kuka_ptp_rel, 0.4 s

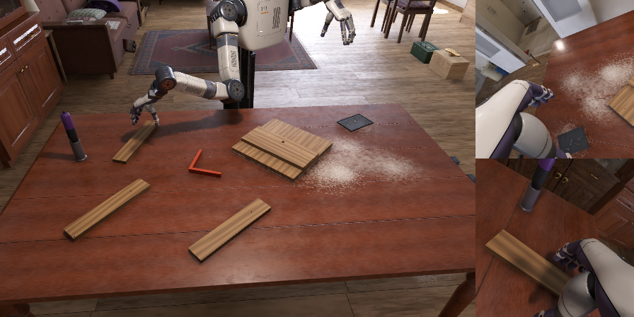R joints 34 15 80 102 -56 -87 39, 169 -712 118, 5 -5 -100, -75 -66 0, 84, tips 15 -3 124, 21 97 126, 4 96 125, -12 97 121, -27 93 108. L joints 111 20 -84 104 -105 94 -97, 513 -9 415, 0 1 -100, -100 0 0, 96, tips 15 12 123, 21 -106 124, 4 -106 125, -13 -107 122, -28 -104 102. Torso joints 703. Base. Camera 1330 -1129 856, -62 48 -62, 61 79 0

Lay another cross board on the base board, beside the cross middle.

R: PTP_REL {A1 -0.05, A2 0.01, A3 0.09, A4 0.13, A5 0.10, A6 -0.01, A7 -0.13}
R: GRIP(84.2)
L: PTP_REL {A1 0.04, A2 0.08, A3 0.04, A4 0.15, A5 0.03, A6 0.04, A7 0.08}
SET_base({forward -13.7, left -20.4, turn_left -2.91})
